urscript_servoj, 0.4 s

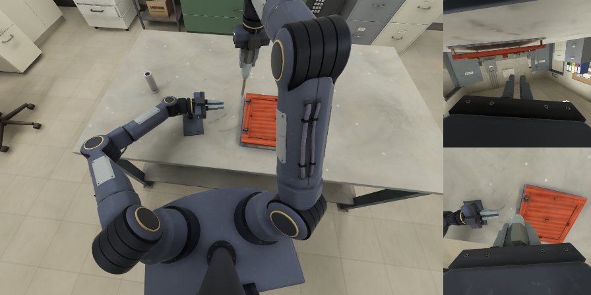R joints -30 43 -40 57 6 87 -1, 573 -191 278, 0 1 -100, -1 -100 -1, 34. L joints 31 94 67 74 -11 43 71, 555 -90 91, -2 -99 -10, 98 -4 20, 11. Torso joints 454. Base. Camera 37 -9 688, 45 -7 -89, -16 -99 0
servoj([-0.5218, 0.7424, -0.7051, 0.9961, 0.1067, 1.5206, -0.0261]) # right
rq_move(176) # right
servoj([0.5477, 1.6381, 1.1670, 1.2994, -0.1935, 0.7545, 1.2456]) # left
rq_move(229) # left
set_torso([0.454])
set_base([0.000, 0.000, 0.0000])

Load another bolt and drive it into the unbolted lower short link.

servoj([-0.4157, 0.7713, -0.7046, 0.9792, 0.1238, 1.4767, -0.1163]) # right
rq_move(253) # right
servoj([0.5540, 1.4836, 1.1292, 1.4109, -0.4276, 0.7192, 1.0350]) # left
set_torso([0.452])
set_base([0.000, 0.000, 0.0003])
